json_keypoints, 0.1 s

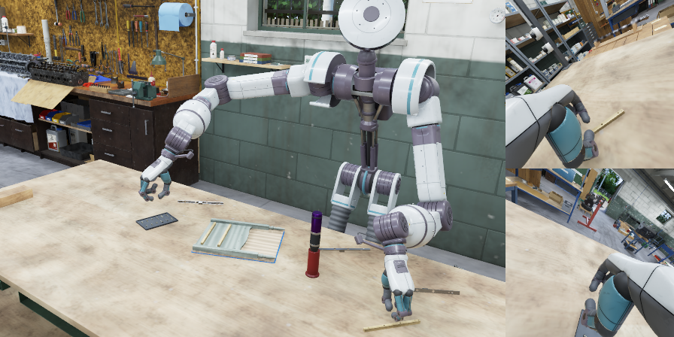R 704 -556 903, 0 0 -100, 94 -34 0, 7, tips 24 39 133, 27 78 135, 9 54 93. L 698 394 796, 6 2 -100, -72 -69 -6, 7, tips 24 -39 133, 26 -78 135, 9 -54 93. Base. Camera 1833 665 1608, -78 -53 -33, -57 82 3
{"right": {"points": [703.7, -556.2, 1023.5, 691.1, -551.7, 903.5, 716.4, -560.9, 903.5], "thumb": [24.2, 38.6, 133.4], "index": [26.6, 77.7, 135.5], "middle": [8.6, 54.2, 92.8]}, "left": {"points": [690.9, 390.6, 916.2, 688.6, 384.2, 795.6, 708.0, 403.0, 797.3], "thumb": [24.2, -38.6, 132.9], "index": [26.3, -77.8, 135.3], "middle": [8.9, -54.2, 93.0]}, "base": [0.0, 0.0, 0.000]}

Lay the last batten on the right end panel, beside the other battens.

{"right": {"points": [703.7, -556.2, 1023.3, 691.2, -551.7, 903.3, 716.2, -560.8, 903.4], "thumb": [24.2, 38.7, 133.4], "index": [26.6, 77.8, 135.5], "middle": [8.5, 54.4, 93.2]}, "left": {"points": [694.6, 391.4, 908.2, 691.9, 386.6, 787.5, 708.2, 408.2, 789.3], "thumb": [23.8, -39.3, 133.2], "middle": [8.9, -54.3, 93.1]}, "base": [0.0, -0.1, 0.000]}
